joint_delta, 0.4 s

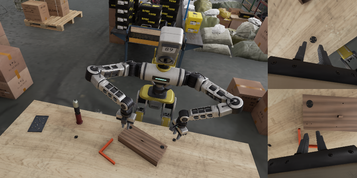R joints 107 44 -111 113 -82 77 -107, 399 -164 169, -1 1 -100, 12 99 1, 22. L joints 98 49 -124 132 -105 66 26, 302 180 65, 0 0 -100, -84 -54 0, 34. Torso joints 384. Base. Camera 1078 -28 1077, -75 -12 -65, -21 97 7

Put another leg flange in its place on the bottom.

R505527498507499506506500 L478490494488476489503500 B500500500
